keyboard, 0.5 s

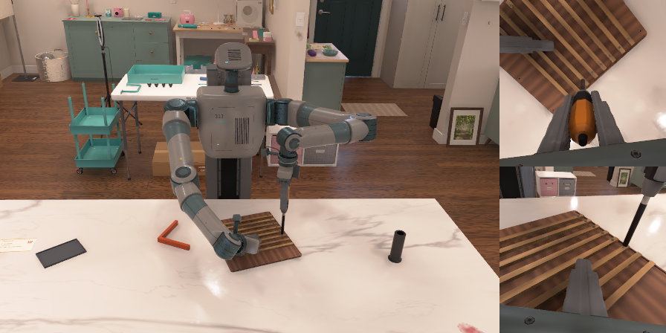R 45 985 1356, 37 46 81, 91 0 -41, 0. L 150 859 1397, 0 100 0, 24 0 97, 27. Base. Camera 1775, 1 45 89, 100 -3 0

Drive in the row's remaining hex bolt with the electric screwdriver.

L> f3 x10
